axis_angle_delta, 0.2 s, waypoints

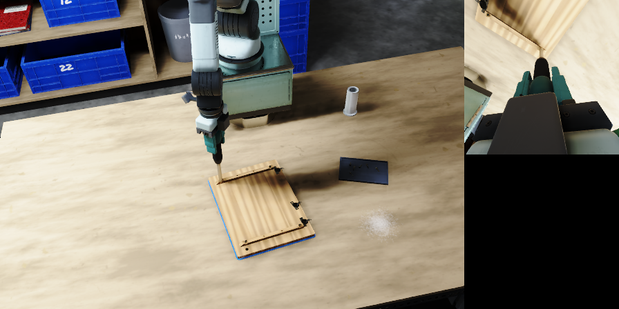R 327 -166 181, 0 1 -100, 77 -64 0, 36. Camera 1352 -247 1173, -70 9 -71, 18 98 -6

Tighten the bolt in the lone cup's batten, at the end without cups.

position: 0.0 -0.1 -0.3; rotation: 0.36 -0.44 -0.82 0.2; gripper: 0.0
